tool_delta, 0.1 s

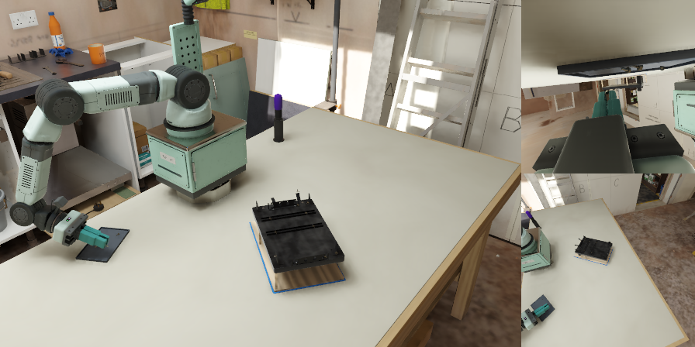R -466 787 1017, 91 38 -18, 17 6 98, 6. Camera 838, -2 50 87, 100 3 0

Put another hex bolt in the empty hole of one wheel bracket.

R464497530498510481494
